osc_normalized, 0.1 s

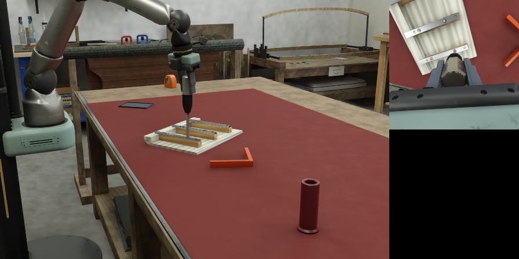R 492 -335 206, 15 6 -99, 34 -94 0, 34. Base. Camera -37 -1747 496, 35 90 -28, 93 -37 -2

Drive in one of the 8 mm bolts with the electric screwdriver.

[-0.002, 0.001, 0.042, 0.000, 0.000, 0.000, 1.00, 0.000, 0.000, 0.000]
